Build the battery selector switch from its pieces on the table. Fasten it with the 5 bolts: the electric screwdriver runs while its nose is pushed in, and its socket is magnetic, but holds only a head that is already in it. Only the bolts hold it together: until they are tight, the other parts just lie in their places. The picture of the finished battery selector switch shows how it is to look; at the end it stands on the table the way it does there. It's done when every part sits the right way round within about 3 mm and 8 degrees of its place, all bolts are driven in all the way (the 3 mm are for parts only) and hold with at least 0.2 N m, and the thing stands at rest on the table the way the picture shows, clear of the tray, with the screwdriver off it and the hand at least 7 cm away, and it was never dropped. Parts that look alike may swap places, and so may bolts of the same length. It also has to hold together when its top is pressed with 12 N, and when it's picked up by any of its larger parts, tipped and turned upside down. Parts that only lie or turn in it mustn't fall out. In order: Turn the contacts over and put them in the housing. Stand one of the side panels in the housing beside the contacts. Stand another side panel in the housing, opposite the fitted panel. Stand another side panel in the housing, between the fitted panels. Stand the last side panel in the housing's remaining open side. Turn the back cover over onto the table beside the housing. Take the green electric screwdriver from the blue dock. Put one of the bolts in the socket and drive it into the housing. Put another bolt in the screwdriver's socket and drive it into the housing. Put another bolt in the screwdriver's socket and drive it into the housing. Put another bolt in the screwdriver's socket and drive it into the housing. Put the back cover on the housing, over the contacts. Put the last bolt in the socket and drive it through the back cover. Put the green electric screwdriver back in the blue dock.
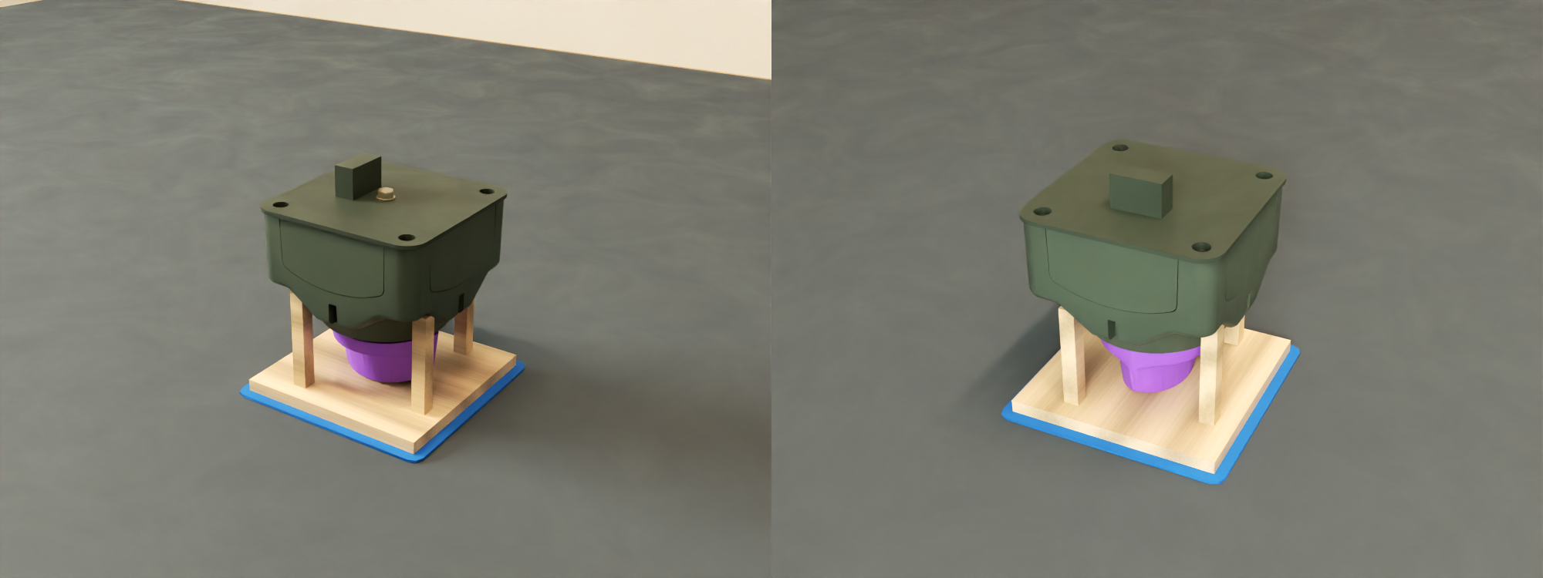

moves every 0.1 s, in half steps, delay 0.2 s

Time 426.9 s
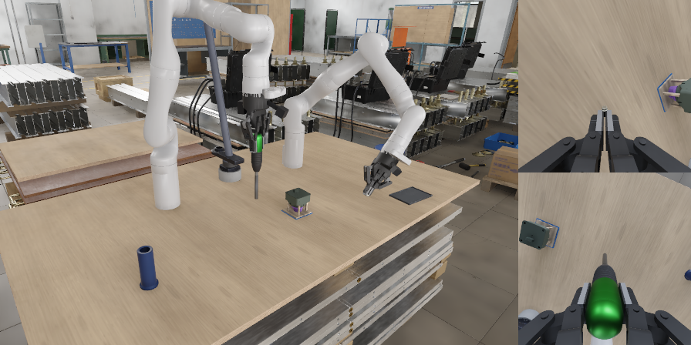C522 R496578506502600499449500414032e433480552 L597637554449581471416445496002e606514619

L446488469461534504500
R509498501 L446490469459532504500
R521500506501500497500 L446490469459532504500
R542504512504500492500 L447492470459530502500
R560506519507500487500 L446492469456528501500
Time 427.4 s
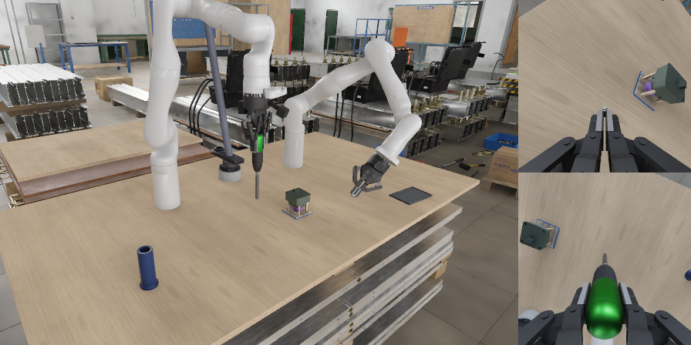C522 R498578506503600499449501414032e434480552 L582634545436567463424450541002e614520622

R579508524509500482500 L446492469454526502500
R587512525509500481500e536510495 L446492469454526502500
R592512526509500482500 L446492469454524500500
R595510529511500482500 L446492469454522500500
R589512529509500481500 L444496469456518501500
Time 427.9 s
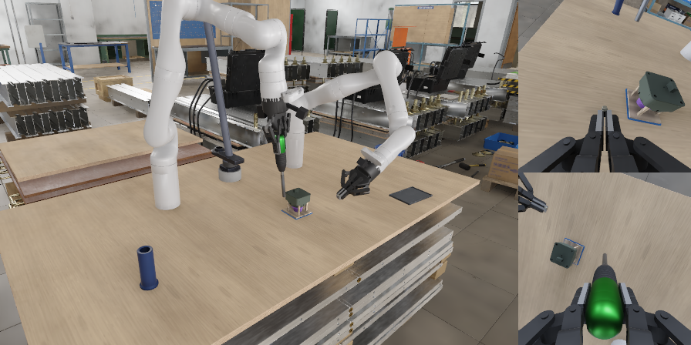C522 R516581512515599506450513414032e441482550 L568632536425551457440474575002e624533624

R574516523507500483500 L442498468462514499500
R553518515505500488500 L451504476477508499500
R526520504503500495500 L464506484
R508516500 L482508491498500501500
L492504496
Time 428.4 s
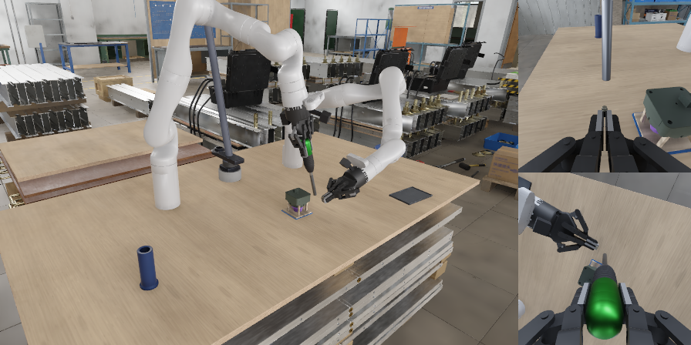C522 R535585518527596513453524415032e450485548 L555632529420538454450500587002e631549623

hold
L501500502
hold
hold
hold
hold
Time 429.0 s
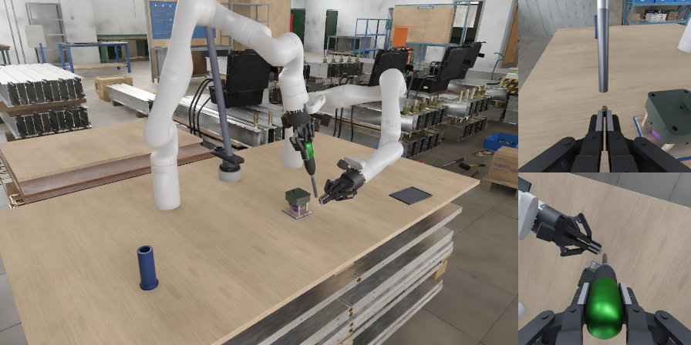C522 R536587518527595513453525415032e451485548 L553633528420538454450501587002e631550622

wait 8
R503498501
R508496506
R516498510
R516502510
R510506505
R505506503
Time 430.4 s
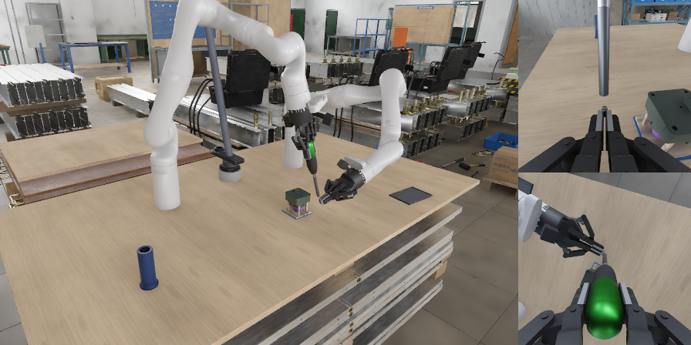C522 R538587519527595513453525415032e452486548 L553633528420538454450501587002e631550622

R503506501
R501506502
hold
R501502502
R503502501
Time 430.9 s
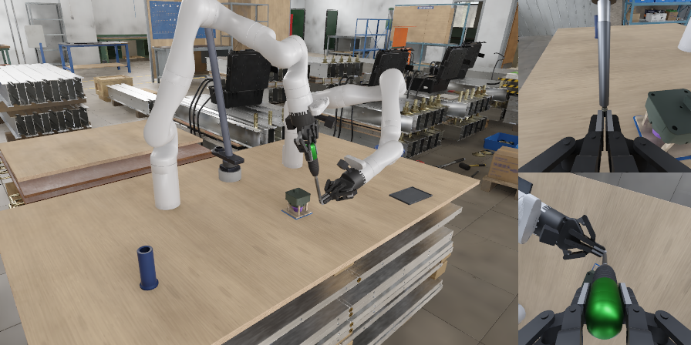C522 R539589520527595513453525415032e454486548 L553633528420538454450501587002e631550622

R503502501
R502502499
L500498500
R500504500
R503506501
R503508501
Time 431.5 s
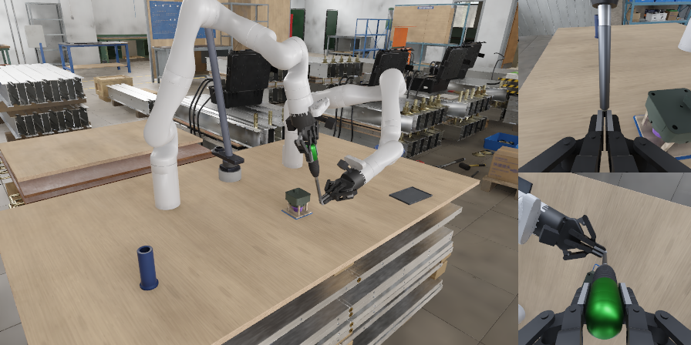C522 R540590520527595513453525415032e454487548 L553633528420538454450501587002e631550622

R505510503
R503510503
R501510504
R499508503
R498508501
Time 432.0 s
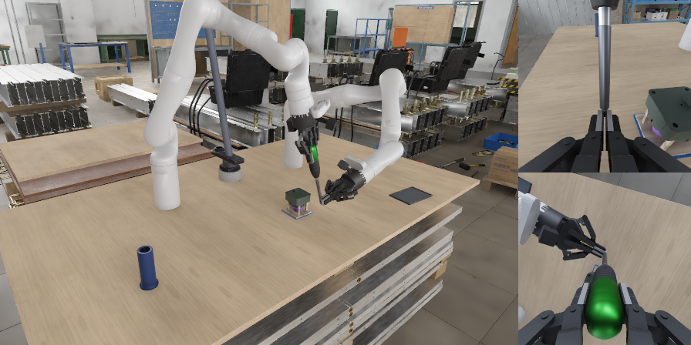C522 R540590520527595513453525415032e455487548 L553633528420538454450501587002e631550622

R500506500 L495492497499500503500
R502506499
R503504501
hold
R499504504
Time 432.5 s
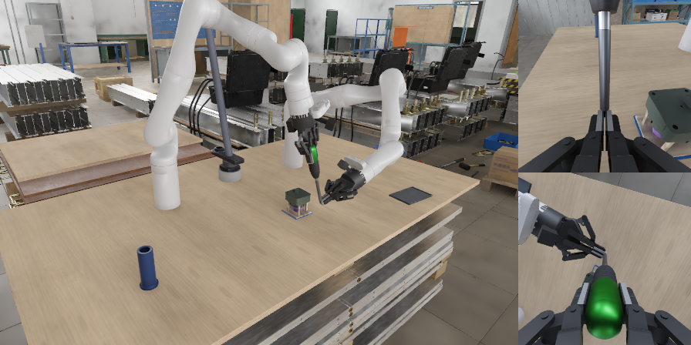C522 R540591520527595513453525415032e455487548 L553633528420538454450500587002e631550622

R499502503
R499500503
R501498502
R501498502
R501498502
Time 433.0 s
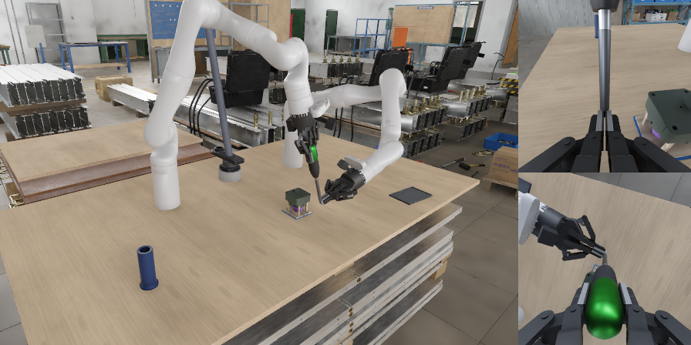C522 R540590520527595513453525415032e455487548 L553633528420538454450500587002e631550621

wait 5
L500500500
hold
L500502500500500500514
L500502500500500500506
hold
L500500500
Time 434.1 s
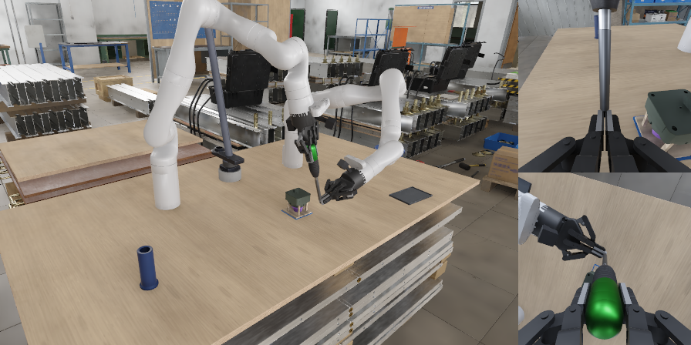C522 R540590520527595512453524415032e454487548 L553633528420538454451500587002e631550622

hold
hold
hold
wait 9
R496488499
R492476500
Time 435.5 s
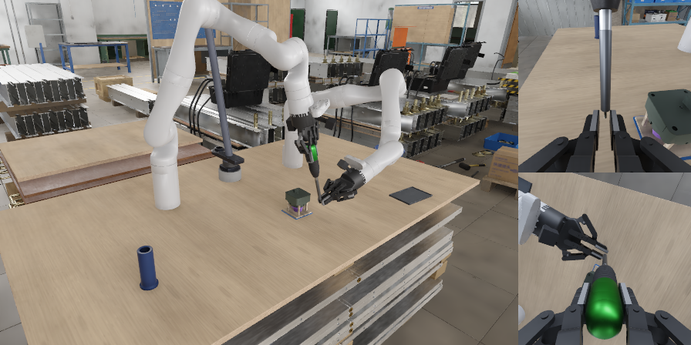C522 R540590520527595513453525415032e455487548 L553633528420538454451500587012e631550621

R489470518495500506500 L508496504
R487476546493500513500 L518492511e499486509
R486486578489500520500 L532486522
R484490591487500525500e513502557 L535482533
R487494594487498525500 L522486550
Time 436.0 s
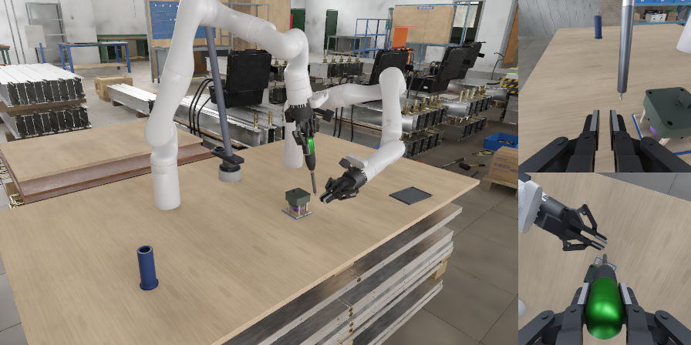C522 R537585527522597510451519415032e452485551 L555632530420538454451500587012e631549623

R490498581486500523500 L499492559
R492504555491500518500 L481496560
R494512533 L475500556
R497510511499500504500 L476500543
L484500530
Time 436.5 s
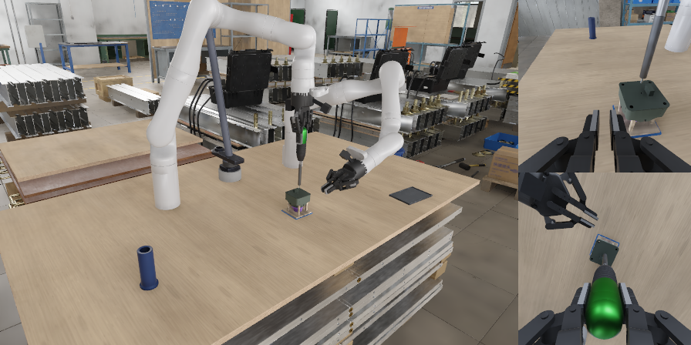C522 R534585546503600499450500414032e456487563 L557629543420538454450500587012e633544634

L492500515
hold
R500498500
hold
hold
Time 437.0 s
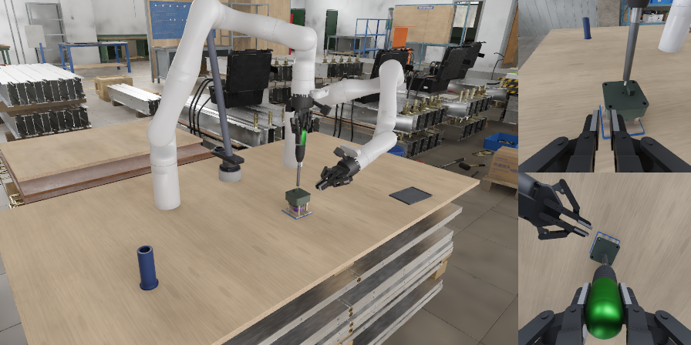C522 R534586547502600499450500414032e457488564 L554629549420537454450500587012e634544639

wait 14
R500500500
R502506499
R504510499
R502512499
R500508500
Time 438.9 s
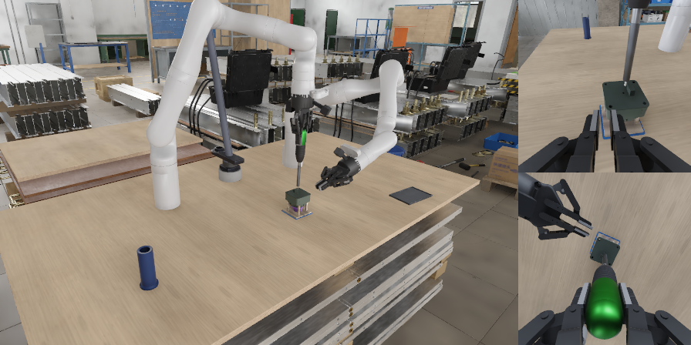C522 R534586547502600499450500414032e457488564 L554629549420538454451500587012e634543638

R500508500
R500506500
R500504500
R502502499
R502502499
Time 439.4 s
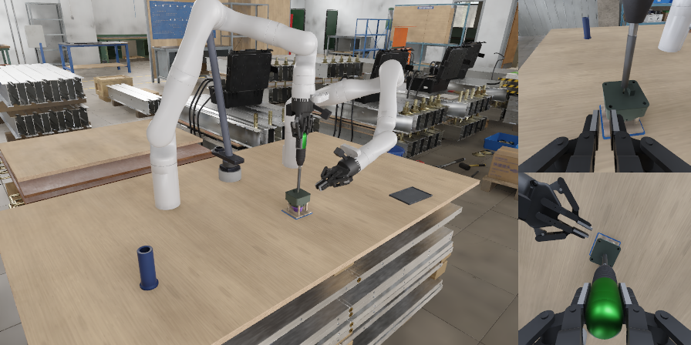C522 R534589547502600499450500414032e459488564 L554629549420538454451500587012e634543638

R503502497
R502500499
R503498503
R502498506
R499498504
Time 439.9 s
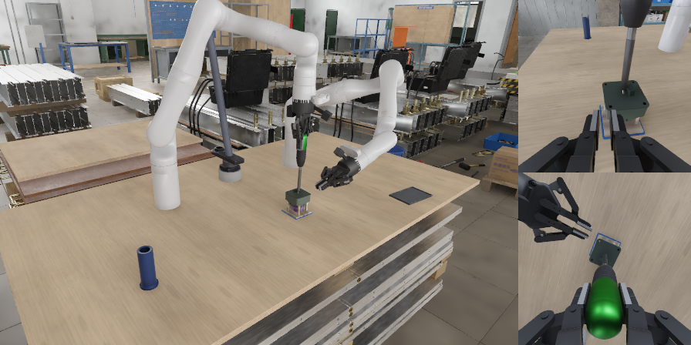C522 R535590546502600499450500414032e460489564 L554629549420538454451500587012e634543638

R494500502499500498500
R493500498
R495500497
R498500494
R501500496
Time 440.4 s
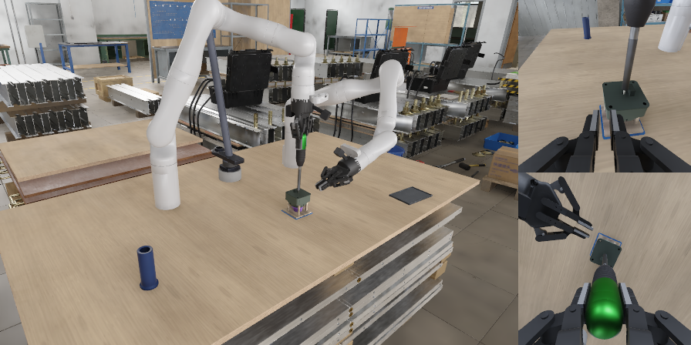C522 R534590547503600498450500414032e458488564 L554629549420538454451500587012e634543638

R503500495
R505500496
R504500499
R503502501
R499500503
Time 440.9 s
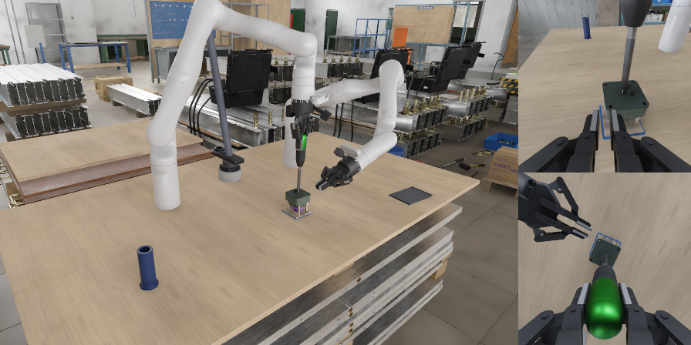C522 R534590546502600499450500414032e459488563 L554629549420538454451500587012e634543638

R499500503
R500500500
R500500500
hold
hold
